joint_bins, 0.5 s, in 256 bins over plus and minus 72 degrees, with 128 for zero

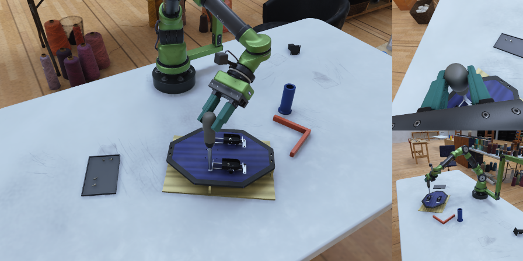R joints 24 31 38 93 -103 90 -93, 497 -142 226, 24 -77 -60, -96 -28 -2, 34. Camera 1015 -469 768, -64 36 -68, 49 87 -1

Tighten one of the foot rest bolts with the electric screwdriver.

127 128 128 128 128 128 128 66
